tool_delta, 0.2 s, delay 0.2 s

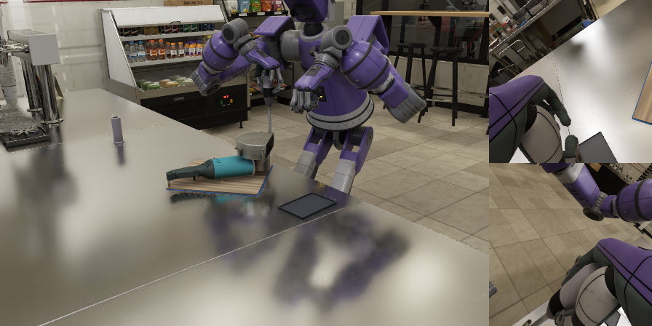R 78 293 1516, 5 100 3, 91 -3 -42, 29, tips 15 22 125, 24 66 125, 6 66 126, -10 43 55. L 165 313 1246, 0 100 1, 76 0 65, 7, tips 17 -31 107, 18 -63 108, 6 -43 74, -10 -40 66. Base. Camera 572, -1 34 94, 100 2 0

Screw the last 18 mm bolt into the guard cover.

R500500501500500500485t502531490i498484494m499486495r500500500 L500500500500500500501t500501500i500501500m500500500r500500500
